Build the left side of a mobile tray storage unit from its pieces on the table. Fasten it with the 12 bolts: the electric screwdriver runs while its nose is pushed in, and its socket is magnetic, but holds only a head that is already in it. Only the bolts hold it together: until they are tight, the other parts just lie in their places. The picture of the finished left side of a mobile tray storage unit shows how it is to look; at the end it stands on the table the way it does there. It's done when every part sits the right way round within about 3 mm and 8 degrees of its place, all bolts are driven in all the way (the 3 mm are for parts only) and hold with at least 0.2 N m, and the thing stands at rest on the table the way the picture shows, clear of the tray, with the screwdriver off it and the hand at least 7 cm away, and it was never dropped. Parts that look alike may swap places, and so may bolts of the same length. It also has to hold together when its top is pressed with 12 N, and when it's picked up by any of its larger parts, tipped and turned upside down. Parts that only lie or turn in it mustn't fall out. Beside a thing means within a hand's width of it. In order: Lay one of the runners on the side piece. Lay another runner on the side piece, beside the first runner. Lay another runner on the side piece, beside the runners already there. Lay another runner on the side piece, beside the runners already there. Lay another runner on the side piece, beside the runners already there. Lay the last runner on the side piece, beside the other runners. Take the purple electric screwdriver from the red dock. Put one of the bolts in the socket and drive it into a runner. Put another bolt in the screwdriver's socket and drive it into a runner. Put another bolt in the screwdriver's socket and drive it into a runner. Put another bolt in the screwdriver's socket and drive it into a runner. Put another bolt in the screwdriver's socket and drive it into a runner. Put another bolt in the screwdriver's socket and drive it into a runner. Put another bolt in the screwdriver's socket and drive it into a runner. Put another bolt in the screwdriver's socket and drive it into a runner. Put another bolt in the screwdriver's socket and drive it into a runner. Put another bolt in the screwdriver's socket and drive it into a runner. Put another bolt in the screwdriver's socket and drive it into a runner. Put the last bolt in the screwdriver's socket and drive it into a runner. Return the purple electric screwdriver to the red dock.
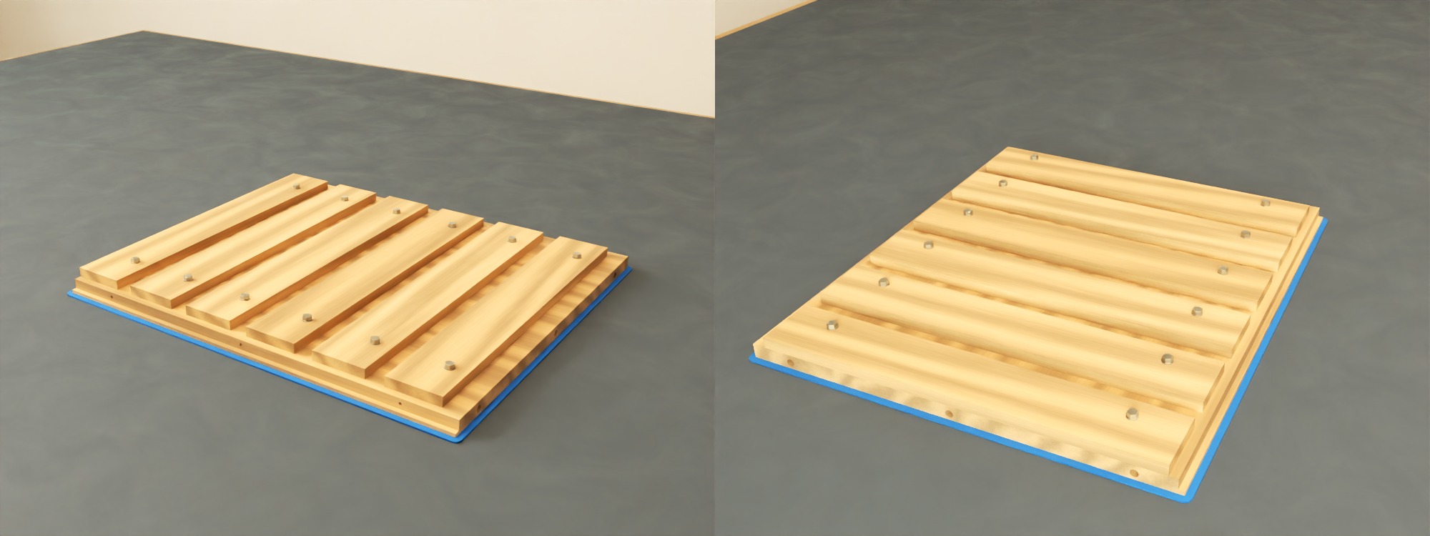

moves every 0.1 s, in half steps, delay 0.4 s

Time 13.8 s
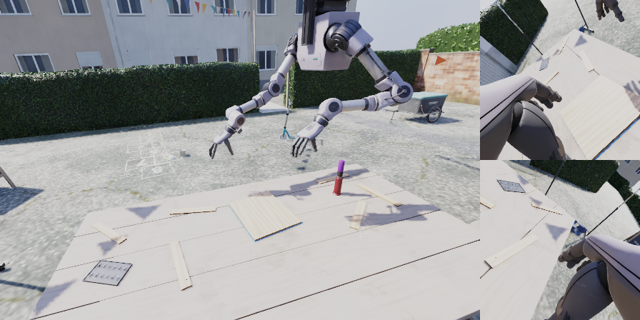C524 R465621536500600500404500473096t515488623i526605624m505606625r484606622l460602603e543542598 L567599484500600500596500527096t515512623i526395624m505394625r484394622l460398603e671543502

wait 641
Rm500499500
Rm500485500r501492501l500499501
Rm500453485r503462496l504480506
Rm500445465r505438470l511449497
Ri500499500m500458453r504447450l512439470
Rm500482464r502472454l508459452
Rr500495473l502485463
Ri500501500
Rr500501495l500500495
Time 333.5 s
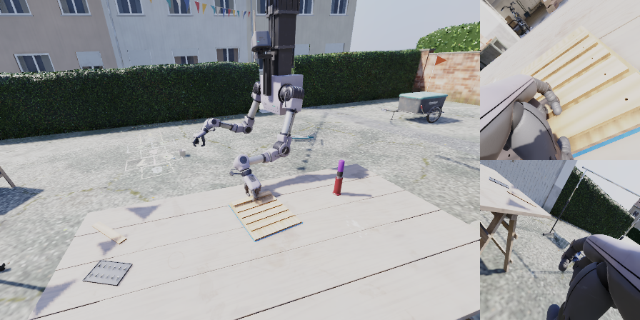C524 R405654662487595473427473438031t515515610i524579611m505543574r489540566l473538560e504632711 L505681511502600500445501583019t516476609i523430609m505455563r488457556l472460551e558633579

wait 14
Lt501485494
L500502500500500502500
L500504500
L502504500
L500504500
L500504500
hold
L500502500
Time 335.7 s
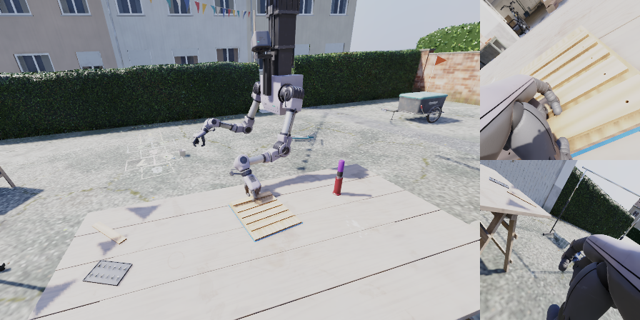C524 R405654662487595473427473438031t515515610i524579611m505543574r489540566l473538560e504632711 L505681511501600500445501583019t515476609i523430609m505455563r488457556l472460551e558633579

L500502500
hold
hold
hold
hold
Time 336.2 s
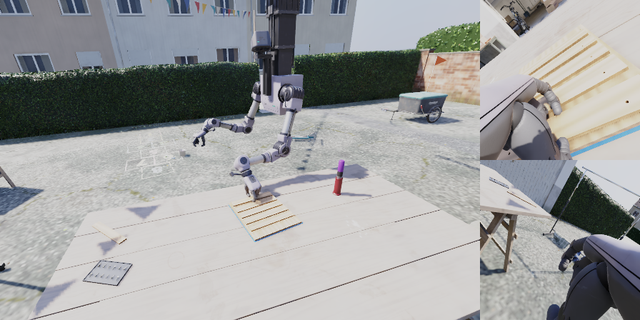C524 R405654662487595473427473438031t515515610i524579611m505543574r489540566l473538560e504632711 L505682511501600500445501583019t515476609i523430609m505455563r488457556l472460551e558633579

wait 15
L498498500500498500500
L498498500500496500500
L498500500
L500502500
hold
hold
hold
hold
hold
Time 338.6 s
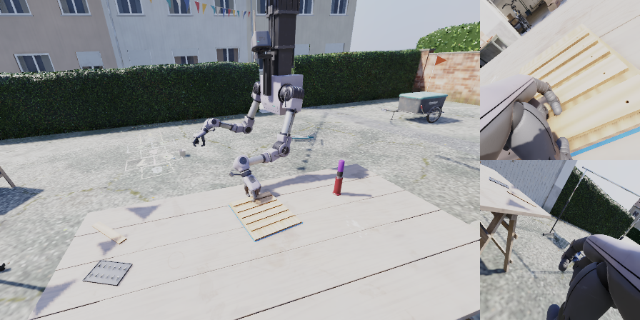C524 R405654662487595473427473438031t515515610i524579611m505543574r489540566l473538560e504632711 L505682511501600500444501583019t515476609i523430609m505455563r488457556l472460551e557633579

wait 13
Lt501491497i499509497
Lt500498500i500502500
Lt500501500i500499500
hold
Lt500502500i500499500
Li500498500
Lt500503500i500497500
hold
Lt501502500m500501505r500501504l500501503
Lt501502500i500499500m500502507r500502506l500501504
L500500500496500499500m500502508r500503507l500501505
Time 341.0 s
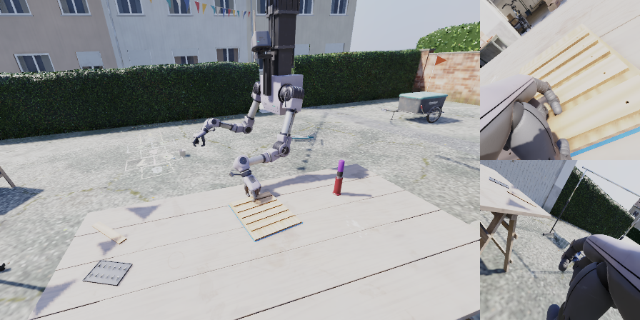C524 R405654662487595473427473438031t515515610i524579611m505543574r489540566l473538560e504632711 L505682511501600500444501583022t514479609i523427609m505455563r488457556l472460551e557633579

L500498502489500495500m500500506r500501505l500501505
L499498504482500491500m500499504r500500504l500501504
L499496504480500491500m500499503l500501503
L501496502481500493500
Lr500500501
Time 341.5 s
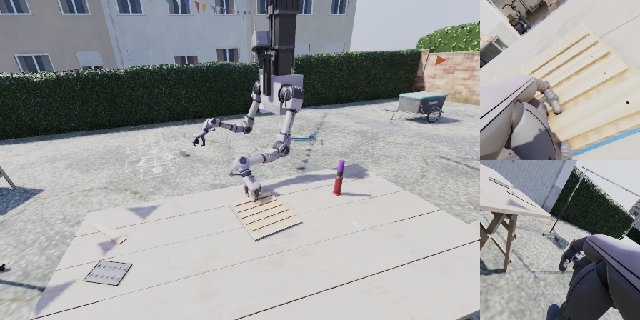C524 R405654662487595473427473438031t515515610i524579611m505543574r489540566l473538560e504632711 L505682511502600496444504582025t515482609i523426609m505457571r489460563l473461556e557633580

hold
hold
hold
hold
hold
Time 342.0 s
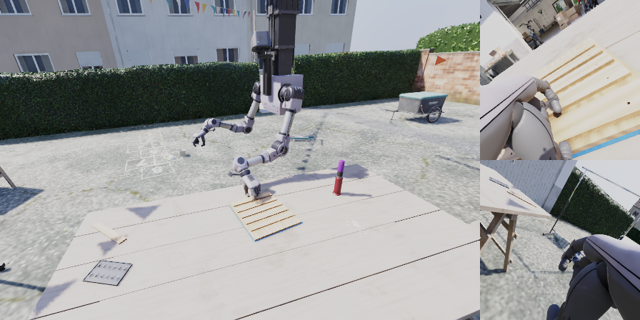C524 R405654662487595473427473438031t515515610i524579611m505543574r489540566l473538560e504632711 L505681511507599484444517581026t515482609i523426609m505456574r489460566l473462559e556634583

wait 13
L501500496500502498500
L501500494
L501500494
hold
hold
hold
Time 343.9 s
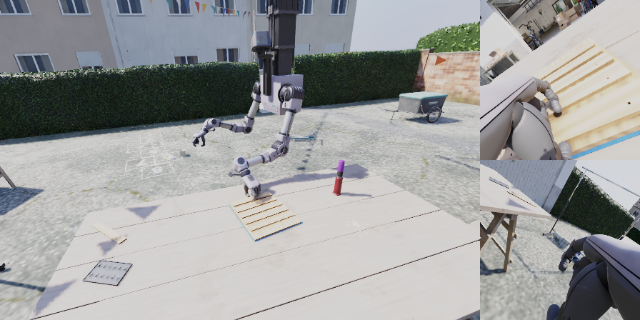C524 R405654662487595473427473438031t515515610i524579611m505543574r489540566l473538560e504632711 L505681510507598484445517582026t515482609i523426609m505456574r489460566l473462559e556634583

hold
L500500498
L502500499
L502500499
L502500499
L503500497
hold
L501500496
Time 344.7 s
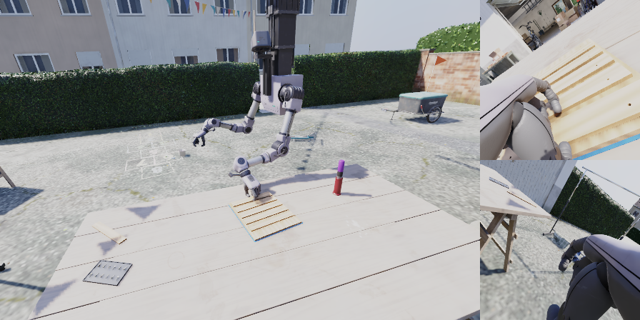C524 R405654662487595473427473438031t515515610i524579611m505543574r489540566l473538560e504632711 L506681510507598484445517582026t515482609i523426609m505456574r489460566l473462559e557634582

L501502496
L500500498t500502500i500498500
L500498502t500504501i500496501
L499496504i500496502
L499496504
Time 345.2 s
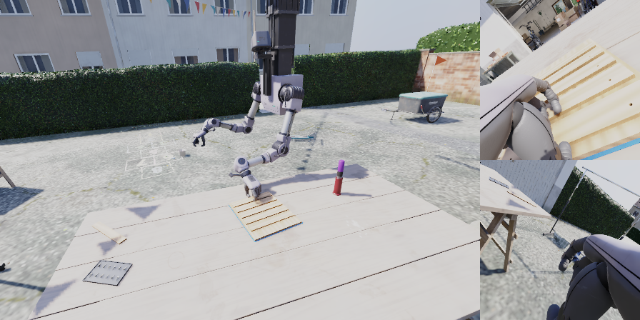C524 R405654662487595473427473438031t515515610i524579611m505543574r489540566l473538560e504632711 L506681509507598484445517582026t515482609i523426609m505456574r489460566l473462559e557634582

L500494502t500500501
L498490500
L496488499
L496488499
L496490499
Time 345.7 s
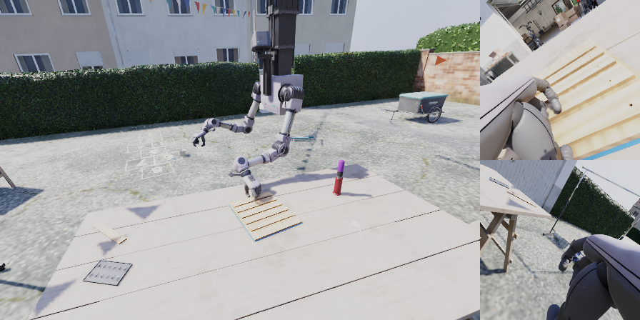C524 R405654662487595473427473438031t515515610i524579611m505543574r489540566l473538560e504632711 L506680509507598484445517582032t515486610i524421611m505456574r489460566l473462559e557634582

L496490499
L494490499
L492490498
L492490498
L492490498
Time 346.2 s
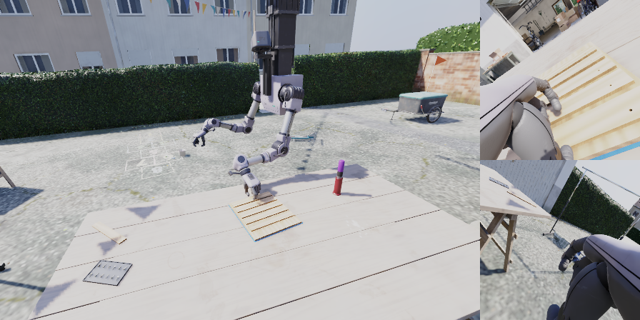C524 R405654662487595473427473438031t515515610i524579611m505543574r489540566l473538560e504632711 L505677509507598484445517582032t515486610i524421611m505456574r489460566l473462559e556634582

L494490499
L495490497
L493490496
L493490496
L492492498
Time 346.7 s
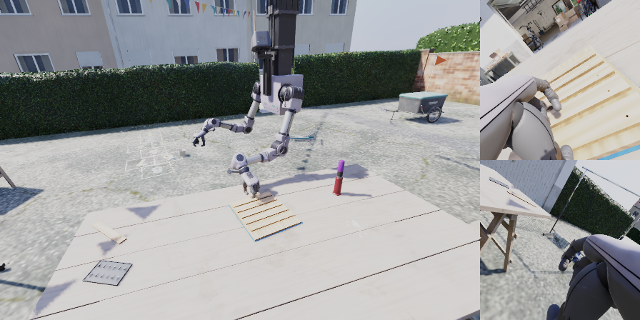C524 R405654662487595473427473438031t515515610i524579611m505543574r489540566l473538560e504632711 L503675509507598484445517582032t515486610i524421611m505456574r489460566l473462559e554633581

L492492498
L492492498
L493490496
L493490496
L493490496
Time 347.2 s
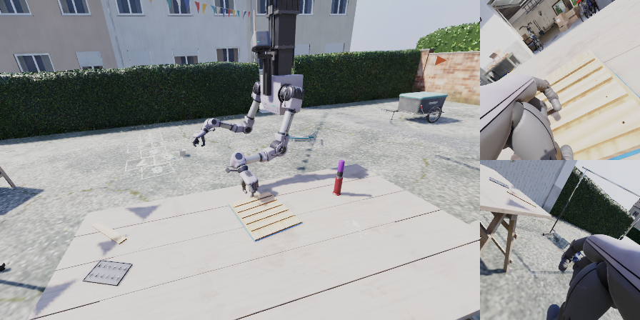C524 R405654662487595473427473438031t515515610i524579611m505543574r489540566l473538560e504632711 L501673508507598484445517582032t515486610i524421611m505456574r489460566l473462559e552632581

L492492498
L492492498
L492492498
L493490496
L495492497
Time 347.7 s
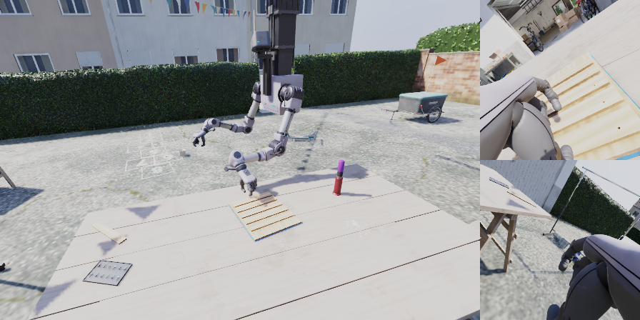C524 R405654662487595473427473438031t515515610i524579611m505543574r489540566l473538560e504632711 L499670507507598484445517582032t515486610i524421611m505456574r489460566l473462559e550631580

L496494499
hold
L500500500
hold
hold
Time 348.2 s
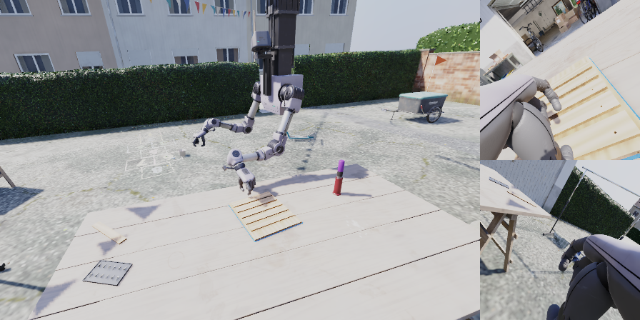C524 R405654662487595473427473438031t515515610i524579611m505543574r489540566l473538560e504632711 L498668507507598484445517582032t515486610i524421611m505456574r489460566l473462559e549631579

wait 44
Lt501499498i500501498
R495492505501500502500 L508494492t501497500i500503500
R489482510 L517486481500498500500t501494499i500506499m500500497r500500497l500500498
R482470514502502507500 L529476464501498502500t500500499i500500499m500500501r500501500l500500501
R476462521502504509500 L541466450503498503500i500498499m500500501r500500501l500500501
R473452526503504511500 L553456433506498501500l500500501
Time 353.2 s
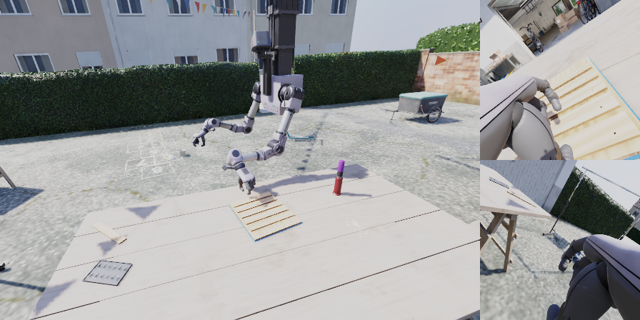C524 R404653663486596474427472438031t515515610i524579611m505543574r489540566l473538560e504632712 L499667506507598484445517582029t516484609i524423611m505456574r489460566l473462559e549631579

R470444530505504512500 L560450422506496501500
R463434534507504514500 L566446417505496503500
R460432538505504514500 L567448420505496503500
R461432540505504514500 L567448422505496503500
R462436538507504514500 L562450423506496501500
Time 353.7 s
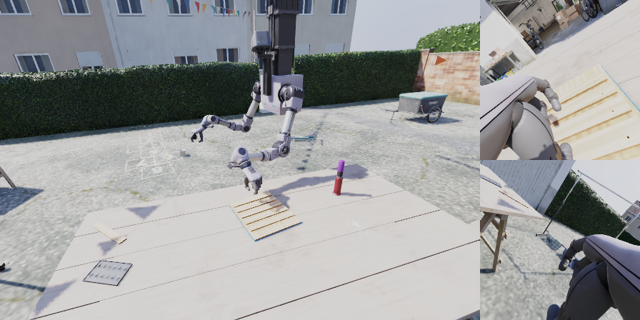C524 R398643669479595477427469439031t515515610i524579611m505543574r489540566l473538560e499629716 L509659492506599488443514581030t516484608i524422610m505456574r489460566l473462560e558629565

R460432538506504516500 L564448417506496501500
R460432536506504516500 L563450419505496503500
R459432533506504516500 L565448421
R458432535507504514500 L567446422503498503500
R461434534505504514500 L565446419505496503500
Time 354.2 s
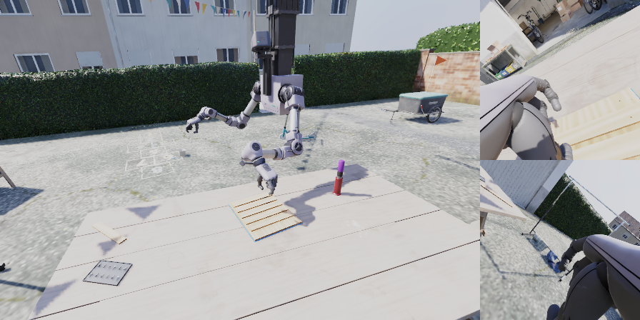C524 R388625679466593483430463439031t515515610i524579611m505543574r489540566l473538560e491623724 L526645471504600493440508579030t516484608i524422610m505456574r489460566l473462560e572618544

R463438534505504514500 L565448419505496503500
R468446529505504512500 L557454427504498501500
R474454522504504509500 L545460441504498501500
R481464518502504507500 L533470459
R486478513502502507500 L523480473500498502500
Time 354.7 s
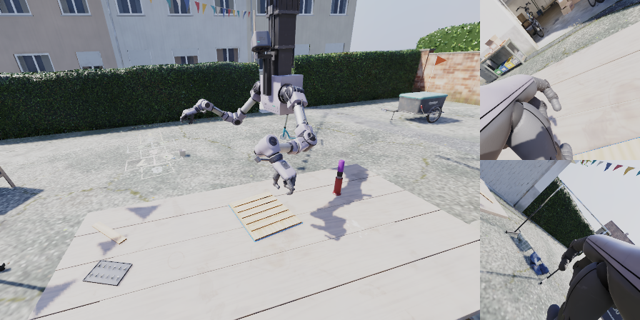C524 R377608688454588489433457440031t515515610i524579611m505543574r489540566l473538560e482615728 L542632450501600498437502578030t516484608i524422610m505456574r489460566l473462560e583601528

R494490507 L511492488
hold
hold
L500500500
hold
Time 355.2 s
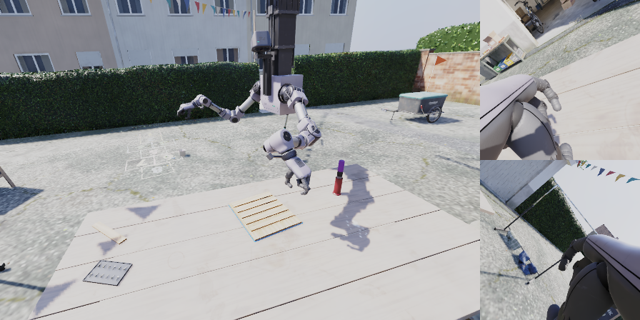C524 R373599693449585492434455440031t515515610i524579611m505543574r489540566l473538560e479611729 L550625440500600500436500577030t516484608i524422610m505456574r489460566l473462560e584593523

B501501499
B504506490
B510515474
B518524456
B524532442
B528537434
B529539430
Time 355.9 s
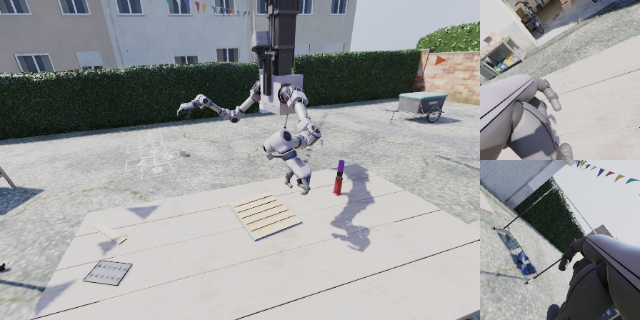C524 R373600696448585494432455442031t515515610i524579611m505543574r489540566l473538560e481611729 L543625438500600500438500579030t516484608i524422610m505456574r489460566l473462560e580593520

B528537434
B525532442
B520525453
B513517468
B505508486
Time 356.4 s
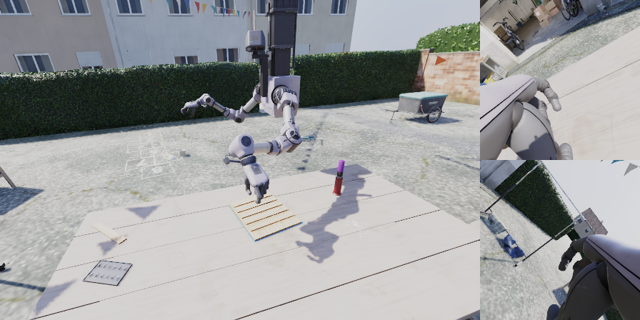C524 R381599717448585505421455459031t515515610i524579611m505543574r489540566l473538560e493611725 L487625426500600499458500591030t516484608i524422610m505456574r489460566l473462560e541593499

B502507489
B503515477
L499498498500500500500 B507528459
B510538444
B513545433
